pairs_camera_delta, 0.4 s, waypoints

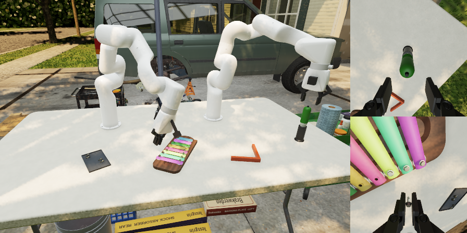R -81 110 1028, -33 89 33, -65 3 -76, 11. L 674 -88 1073, 0 91 41, 64 31 -70, 60. Camera 1360, 0 -91 -41

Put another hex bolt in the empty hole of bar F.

R: position x=+43 y=+1 z=+6 rotation rx=+10.2 ry=-10.5 rz=-9.5 grip=-11 | L: position x=+0 y=+0 z=+0
